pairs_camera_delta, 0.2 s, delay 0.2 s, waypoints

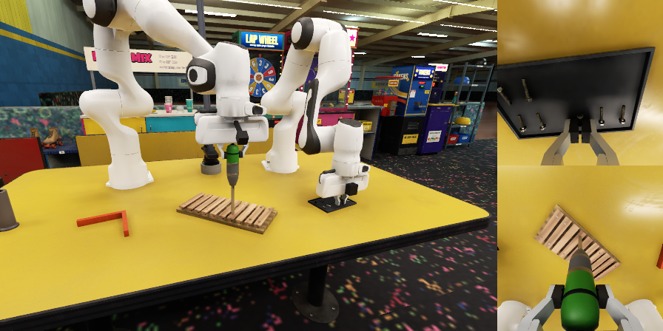R -45 -33 698, -2 95 32, -95 7 -29, 36. L 328 128 875, 0 95 30, 92 -11 37, 3. Camera 401, 1 -95 -30

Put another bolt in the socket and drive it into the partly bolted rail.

R: position x=-1 y=+4 z=+2 rotation rx=+0.0 ry=+0.1 rz=-0.5 grip=-36 | L: position x=-1 y=-1 z=+3 rotation rx=+0.0 ry=-0.5 rz=-0.2 grip=+3
